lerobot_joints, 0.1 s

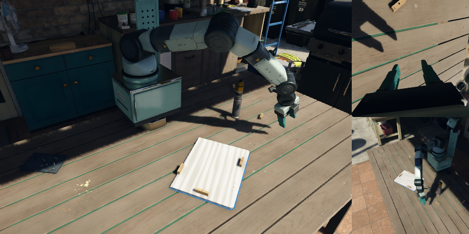R joints -23 69 31 72 -18 28 47, 458 447 87, 1 43 -91, 2 90 43, 57. Camera 930 -479 697, -69 47 -55, 56 83 1
{"j1.pos": -22.9, "j2.pos": 69.4, "j3.pos": 31.4, "j4.pos": 72.3, "j5.pos": -17.6, "j6.pos": 27.9, "j7.pos": 47.2, "grip.pos": 60}

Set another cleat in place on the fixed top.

{"j1.pos": -30.0, "j2.pos": 67.9, "j3.pos": 28.0, "j4.pos": 73.4, "j5.pos": -19.0, "j6.pos": 24.7, "j7.pos": 50.0, "grip.pos": 60}
